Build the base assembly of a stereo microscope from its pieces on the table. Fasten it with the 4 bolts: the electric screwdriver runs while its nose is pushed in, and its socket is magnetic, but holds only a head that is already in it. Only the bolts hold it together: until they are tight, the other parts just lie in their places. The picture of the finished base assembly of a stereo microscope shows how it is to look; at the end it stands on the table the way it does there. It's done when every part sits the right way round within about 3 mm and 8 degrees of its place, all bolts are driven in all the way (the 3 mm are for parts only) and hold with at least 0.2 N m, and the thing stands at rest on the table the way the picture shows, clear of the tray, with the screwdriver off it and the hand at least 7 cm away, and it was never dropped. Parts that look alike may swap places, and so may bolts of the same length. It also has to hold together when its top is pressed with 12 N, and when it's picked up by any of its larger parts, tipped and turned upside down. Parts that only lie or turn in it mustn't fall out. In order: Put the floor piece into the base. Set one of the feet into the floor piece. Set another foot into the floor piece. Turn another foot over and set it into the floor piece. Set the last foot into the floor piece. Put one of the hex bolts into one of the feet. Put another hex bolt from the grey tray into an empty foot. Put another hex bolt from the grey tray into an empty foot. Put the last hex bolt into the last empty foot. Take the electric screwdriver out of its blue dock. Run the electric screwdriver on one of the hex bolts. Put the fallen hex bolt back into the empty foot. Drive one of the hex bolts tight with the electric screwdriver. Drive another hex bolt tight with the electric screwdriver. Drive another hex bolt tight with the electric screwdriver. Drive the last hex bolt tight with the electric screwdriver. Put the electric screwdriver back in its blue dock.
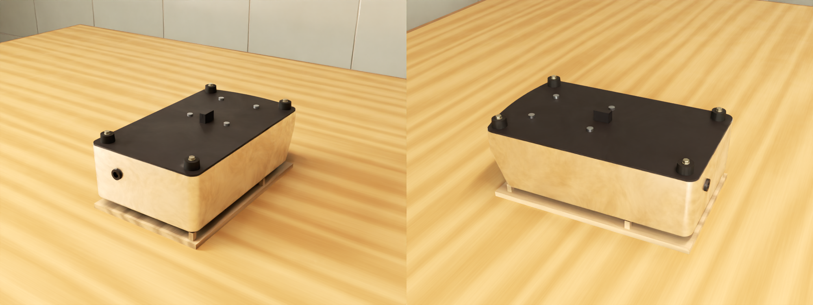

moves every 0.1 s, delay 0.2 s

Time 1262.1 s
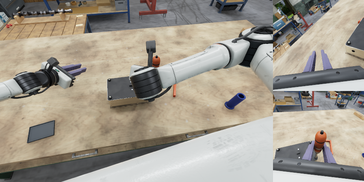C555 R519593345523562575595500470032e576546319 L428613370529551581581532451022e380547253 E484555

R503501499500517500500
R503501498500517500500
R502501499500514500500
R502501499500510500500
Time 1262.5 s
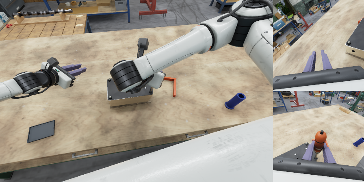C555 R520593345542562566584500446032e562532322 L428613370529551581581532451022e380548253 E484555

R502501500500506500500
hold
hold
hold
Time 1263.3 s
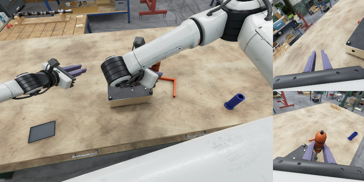C555 R521595344551562559576500435032e556528322 L428614370529551581581532450022e380548253 E484555

hold
hold
hold
R500500500
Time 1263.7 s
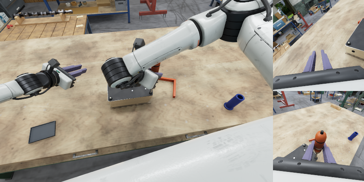C556 R524600344551562560576500435032e559533321 L431619369529551581581532451022e383553252 E484555

hold
hold
hold
R500501500
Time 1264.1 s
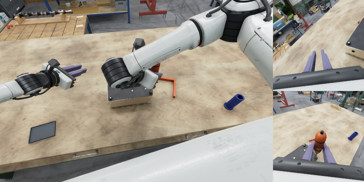C556 R524600344551562560576500435032e559533322 L431618369529551581581532451022e383553252 E484555

hold
hold
R501500500
hold
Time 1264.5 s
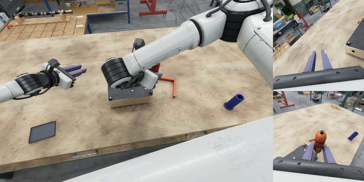C556 R524600344550562560576500435032e559533322 L431618369529551581581532451022e383553252 E484555

hold
hold
hold
hold
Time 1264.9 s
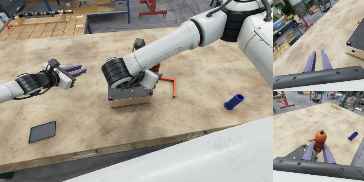C556 R524600344550562560576500435032e559533322 L431619369529551581581532451022e383553252 E484555

hold
hold
hold
hold
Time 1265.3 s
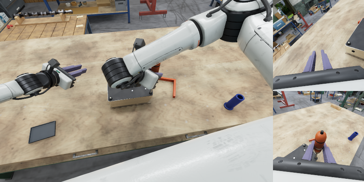C556 R524600344550562560576500435032e559533322 L431618369529551581581532451022e383553252 E484555

hold
hold
hold
hold
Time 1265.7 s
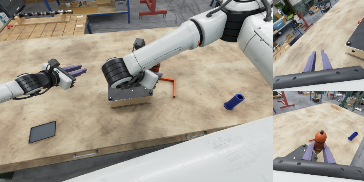C556 R524600344550562560576500435032e559533322 L431618369529551581581532451022e383553252 E484555

hold
hold
hold
hold
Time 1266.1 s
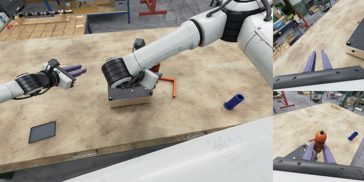C556 R524600344550562560576500435032e559533322 L431618369529551581581532451022e383553252 E484555

hold
hold
hold
hold
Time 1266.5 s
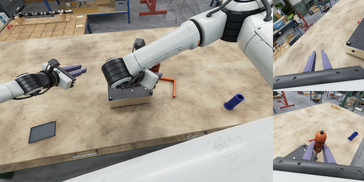C556 R524600344550562560576500435032e559533322 L431618369529551581581532451022e383553252 E484555

hold
hold
hold
hold
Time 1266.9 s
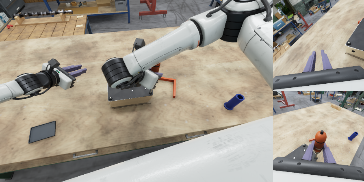C556 R524600344550562560576500435032e559533322 L431618369529551581581532451022e383553252 E484555

hold
hold
hold
hold
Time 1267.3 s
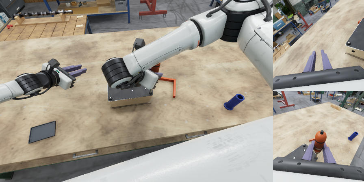C556 R524600344550562560576500435032e559533322 L431618369529551581581532451022e383553252 E484555

hold
hold
hold
hold
